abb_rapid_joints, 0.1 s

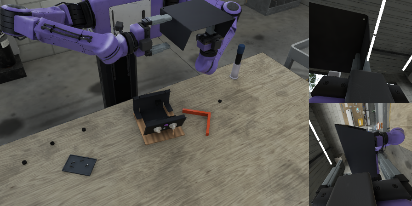R joints 127 52 57 105 42 -54 5, 485 -30 472, -3 100 0, -1 0 -100, 93. L joints 80 48 82 105 125 -129 -14, 476 177 480, 0 0 100, -2 100 0, 5. Torso joints 740. Base. Camera 1193 -460 919, -64 35 -68, 48 88 1
T_ROB_R: MoveAbsJ [127.5,51.6,57.5,105.3,42.2,-53.9,4.7], vmax, fine, tool0;
T_ROB_R: g_MoveTo 93.2;
T_ROB_L: MoveAbsJ [80.0,47.8,81.9,105.1,125.5,-128.9,-14.1], vmax, fine, tool0;
T_ROB_L: g_MoveTo 5.4;
Set_torso [739.9];
Set_base [0.0,0.0,0.0];

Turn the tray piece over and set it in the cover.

T_ROB_R: MoveAbsJ [125.9,48.4,59.3,105.4,43.5,-50.2,1.8], vmax, fine, tool0;
T_ROB_L: MoveAbsJ [79.8,47.5,82.6,105.3,126.0,-129.3,-14.2], vmax, fine, tool0;
T_ROB_L: g_MoveTo 0.0;
